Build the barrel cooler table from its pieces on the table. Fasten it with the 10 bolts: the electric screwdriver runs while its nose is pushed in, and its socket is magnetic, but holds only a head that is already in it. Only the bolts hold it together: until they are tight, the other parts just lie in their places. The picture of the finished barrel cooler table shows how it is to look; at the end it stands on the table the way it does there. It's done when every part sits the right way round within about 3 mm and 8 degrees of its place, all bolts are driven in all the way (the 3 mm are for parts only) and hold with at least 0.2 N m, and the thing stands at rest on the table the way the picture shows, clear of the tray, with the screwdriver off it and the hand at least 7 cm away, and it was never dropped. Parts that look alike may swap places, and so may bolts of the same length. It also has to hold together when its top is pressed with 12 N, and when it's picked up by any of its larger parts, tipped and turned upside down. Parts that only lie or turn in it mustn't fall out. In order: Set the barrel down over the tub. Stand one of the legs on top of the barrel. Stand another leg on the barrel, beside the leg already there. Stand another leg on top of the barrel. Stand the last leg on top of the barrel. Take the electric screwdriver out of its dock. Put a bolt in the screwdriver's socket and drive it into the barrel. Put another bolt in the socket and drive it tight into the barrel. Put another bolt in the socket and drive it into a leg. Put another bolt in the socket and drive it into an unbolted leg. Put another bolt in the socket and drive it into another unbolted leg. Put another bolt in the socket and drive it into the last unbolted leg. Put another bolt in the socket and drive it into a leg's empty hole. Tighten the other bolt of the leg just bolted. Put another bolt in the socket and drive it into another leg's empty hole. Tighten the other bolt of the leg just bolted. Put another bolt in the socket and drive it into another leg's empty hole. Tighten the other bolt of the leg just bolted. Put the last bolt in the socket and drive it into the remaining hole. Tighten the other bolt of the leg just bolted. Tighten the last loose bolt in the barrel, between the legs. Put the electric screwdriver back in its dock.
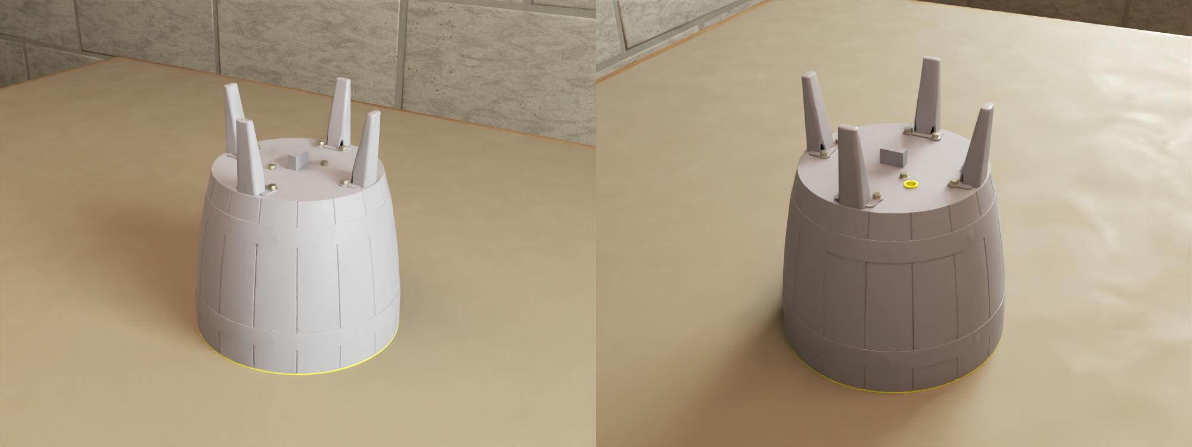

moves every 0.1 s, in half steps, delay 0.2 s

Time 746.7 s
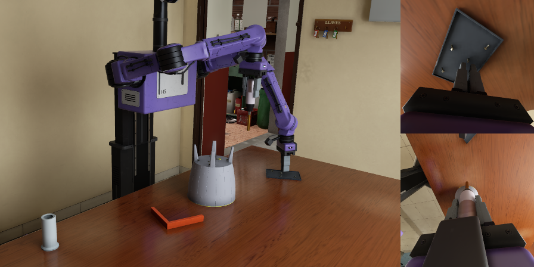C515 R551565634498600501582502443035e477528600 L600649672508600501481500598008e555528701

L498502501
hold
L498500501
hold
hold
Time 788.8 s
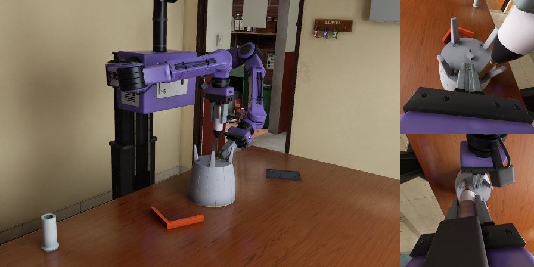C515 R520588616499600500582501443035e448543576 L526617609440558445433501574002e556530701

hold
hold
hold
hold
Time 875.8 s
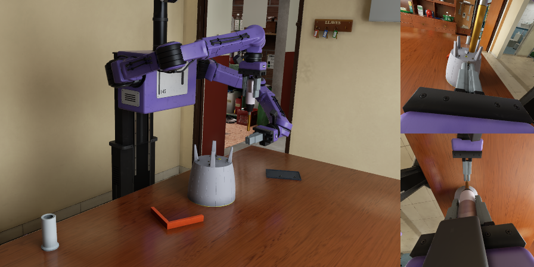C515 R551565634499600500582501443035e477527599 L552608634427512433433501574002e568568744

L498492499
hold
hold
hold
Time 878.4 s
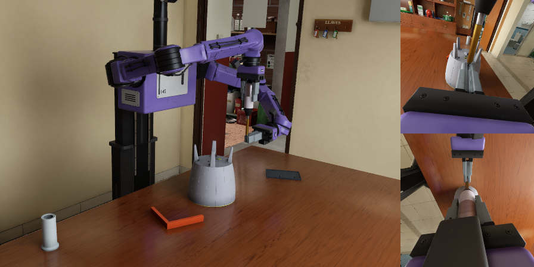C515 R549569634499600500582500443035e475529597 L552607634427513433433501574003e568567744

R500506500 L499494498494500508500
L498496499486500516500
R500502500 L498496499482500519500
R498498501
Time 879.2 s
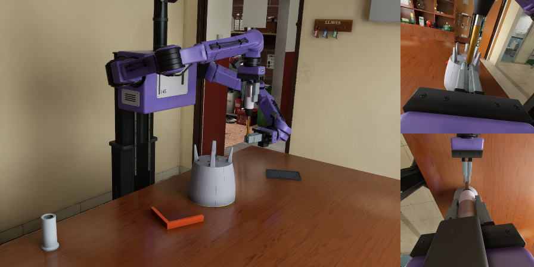C515 R550570633500600500582500443035e475529597 L551607633426501433433501574002e567572743

R507488504
R510490506
hold
R503494503
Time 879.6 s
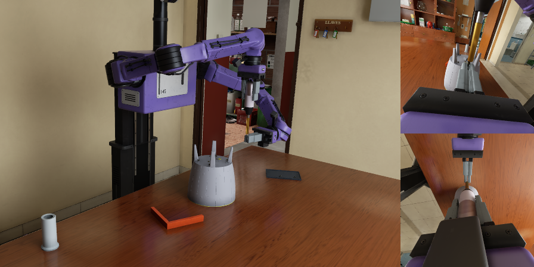C515 R550568634499600500582501443035e476529598 L552607633426501433433501574002e567572743

R501494502
hold
hold
hold
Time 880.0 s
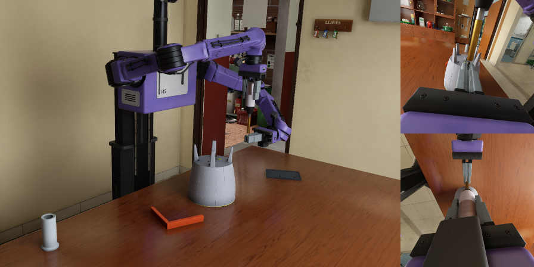C515 R551568634499600500582501443035e477528599 L551607634426501433433500574002e567572743

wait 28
R494496500 L500500500501500498500
R489498497 L500500500503500495500
R486500495
R489504497 L498498501503500497500
R494506500
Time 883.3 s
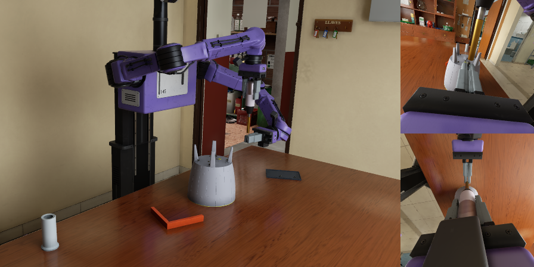C515 R550568634499600500582501443035e476528599 L552607633426502433433501574002e567571743

R499506502 L500498500
R501506502 L500500500
R501508502
R500508500
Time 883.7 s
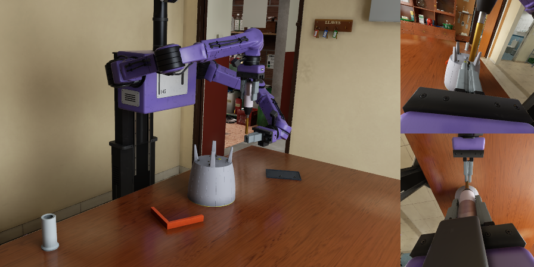C515 R549569634499600500582501443035e476529598 L551607634426504433433500574002e568571743

R498506499
R498506499
hold
R499506498 L498496501497500503500
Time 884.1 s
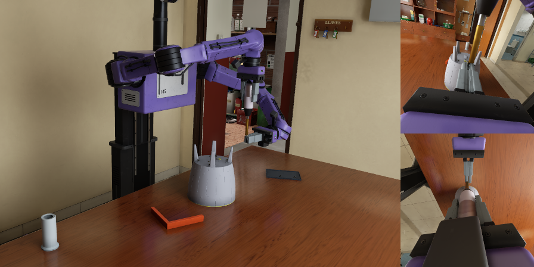C515 R549570634499600500582501443035e476530597 L552608633426504433433500574002e568571743

L498496501495500505500
R500502500
R500496500
R500492500
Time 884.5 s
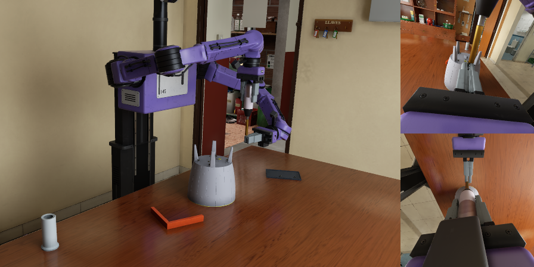C515 R549570634499600501582501443035e476530597 L551608634426503432432500574003e567571743

R500490500
R502490501 L498498501498502501500
R505488503
R507488504
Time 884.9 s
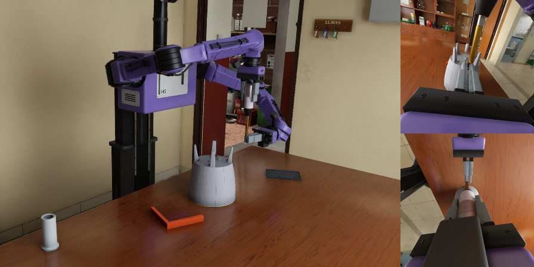C515 R549569634499600500582501443035e476529598 L551607633426501432432500574002e567572743

R510492506
R507494504
R504494501
hold
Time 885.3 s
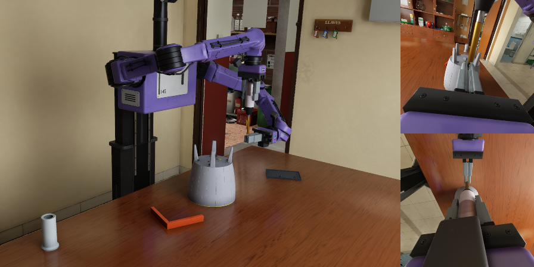C515 R550568634499600500582501443035e477528599 L551607633426501433433501574002e567572743

R498494501
R498494501
hold
hold
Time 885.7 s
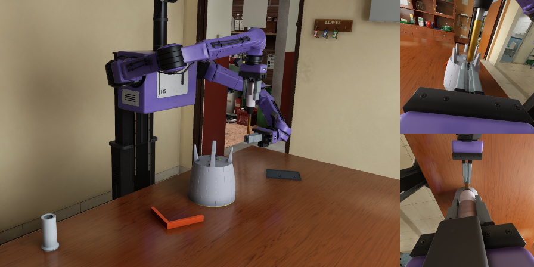C515 R551568634499600500582501443035e477528599 L551607633426501433433501574002e567572743

hold
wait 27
R495500497
R492504492
R491506490
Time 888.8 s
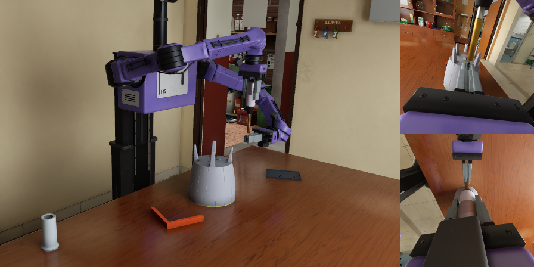C515 R551568634499600500582501443035e477528599 L551607633426501433433501574002e567572743

R494504493
R498502499
R499502502
R499502502
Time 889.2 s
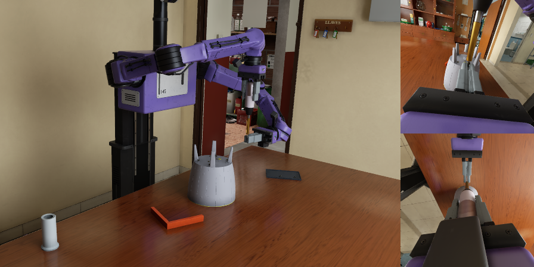C515 R550569633499600500582501443035e476529598 L551607633426501433433501574002e567572743

R498502501
R500502500
R500502500
R500504500
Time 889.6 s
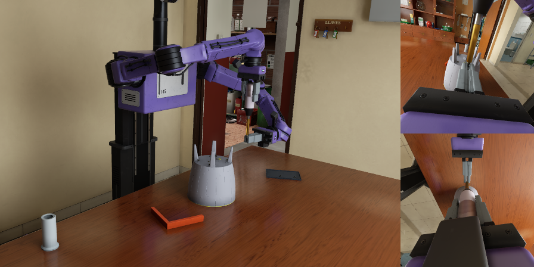C515 R550569633499600500582501443035e476529598 L551607633426501433433501574002e567572743

R498506501
R498508501
R498512501
hold
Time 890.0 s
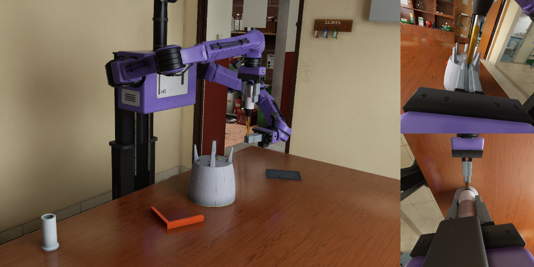C515 R550570633499600500582501443035e476530598 L551608634426501433433501574002e567572743

R498510499
hold
hold
R498500501
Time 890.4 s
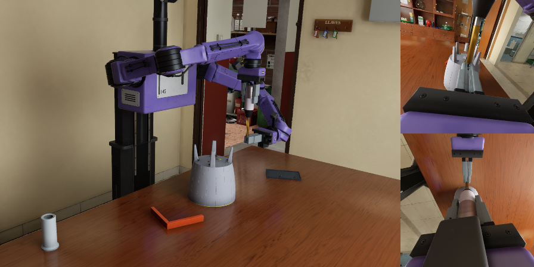C515 R550571633499600500582501443035e476530597 L551608633426502433433501574003e567572743

R500494500
L500496500499498502509
R501494502 L500496500
hold
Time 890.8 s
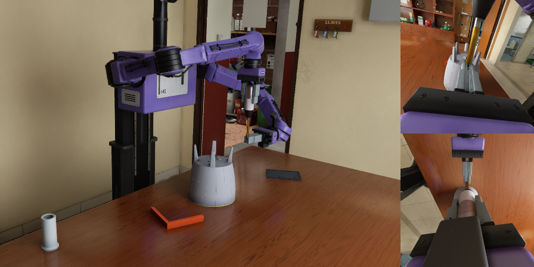C515 R550571633499600500582501443035e476530597 L551607633426502433433501574003e567572743

R498496501
hold
hold
hold
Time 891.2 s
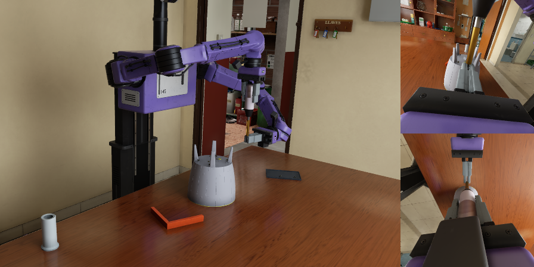C515 R550570633499600500582501443035e476529598 L551607633426501433433500574003e567572743

hold
hold
hold
hold
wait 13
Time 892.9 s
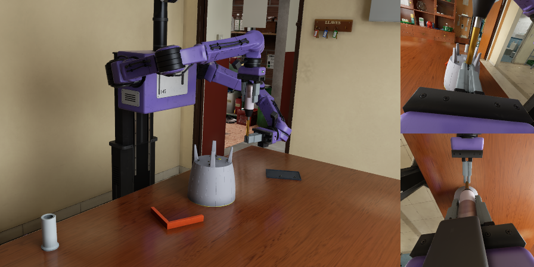C515 R550570633499600500582501443035e476530597 L551607633426501433433500574003e567572743

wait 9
L499500502500500500514
L499500502500500500509
R500496500
R501482502 L500504500
R500462500 L500510500e498510499
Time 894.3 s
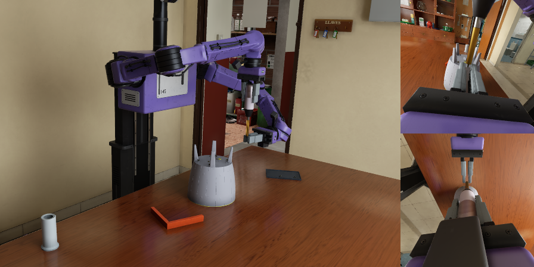C515 R550570633499600500582501443035e476530598 L551607634426501433433500574012e567572743

R488456485 L495514495503500495500
R473462460 L487512491506500492500
R455480431 L474508478514500484500
R441496410 L460508465521500478500
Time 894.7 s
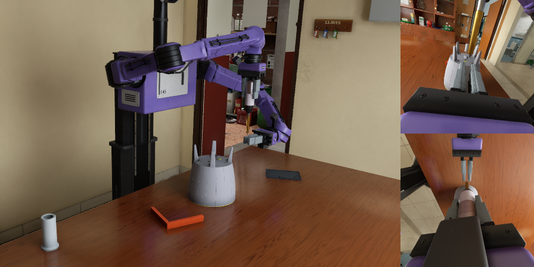C515 R549565632499600500582501443035e474527597 L551609633426502433433501574012e567573743

R434504397 L449508455527500470500
R432506392 L446508452530500465497
R435506393 L446506452534500462509e513432455
R436508397 L449504453534500462497
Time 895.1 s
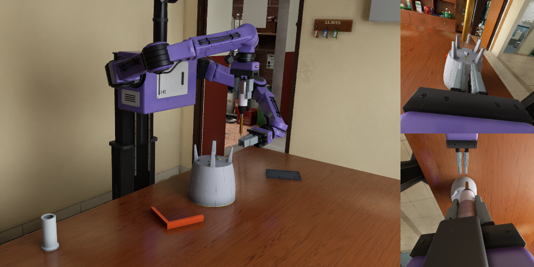C515 R541565619499600500582501443035e466527590 L545610628427518434433500574012e568568740

R446518413 L449504455532500465497
R459530430 L452504457530500465497
R476546457 L454508458525500471503
R488560478 L457514462519500477500
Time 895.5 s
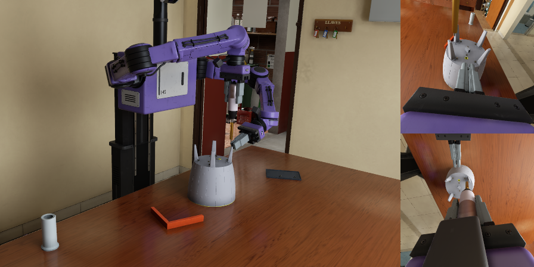C515 R531567603499600500582501443035e453529581 L537610620433543440433500575003e570557732

R497562495 L459522463513498486500
R498558501 L460526465
R499542502 L467524469
R498528501 L474522478
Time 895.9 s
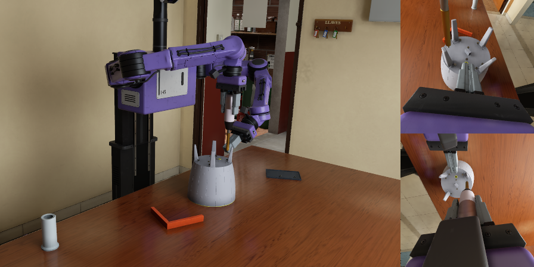C515 R529578599499600500582501443035e449534578 L529613613439558445433500574002e567547719

R500516500 L484514488
R501510502 L493510496
R501506502 L498506499
R501506502
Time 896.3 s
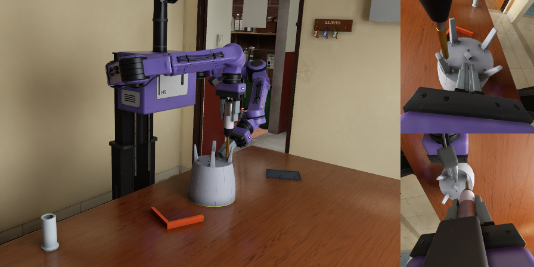C515 R529582599499600500582501443035e449537577 L525616610440558445433500574002e566549715

L500504500
L500506500
hold
hold
